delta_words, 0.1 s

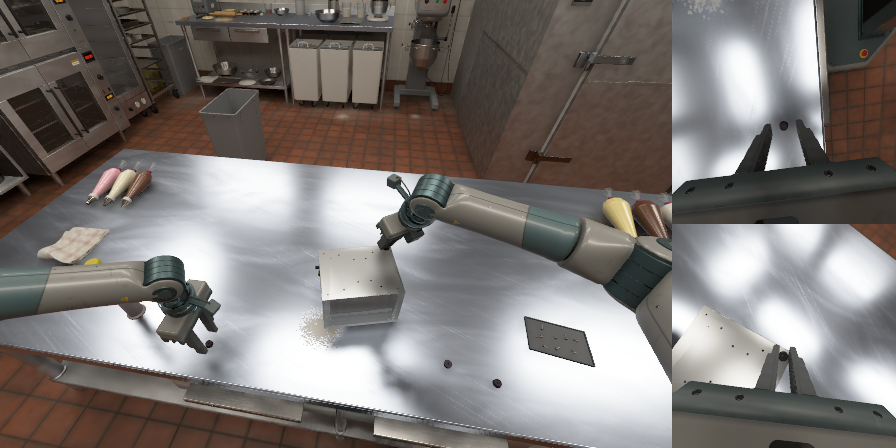R 136 579 533, -18 91 38, 90 -1 44, 17. L -325 712 326, 0 100 1, -15 1 -99, 45. Camera 752, 0 69 72, 100 0 0

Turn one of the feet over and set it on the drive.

R down 5 near 1 close 8 L right 0
